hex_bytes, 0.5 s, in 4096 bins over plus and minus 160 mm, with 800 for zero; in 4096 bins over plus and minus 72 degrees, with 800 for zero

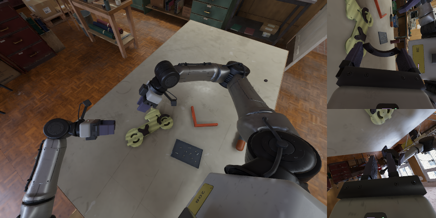R -92 415 235, -60 73 -32, 18 -27 -95, 26. L -223 457 156, 93 33 16, 36 -78 -51, 84. Base. Head -45 62. Camera 618, 0 88 47, 100 0 0

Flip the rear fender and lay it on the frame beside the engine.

ABF58E697800800800B9E74D6E393193F5E1B623D1800800800800800
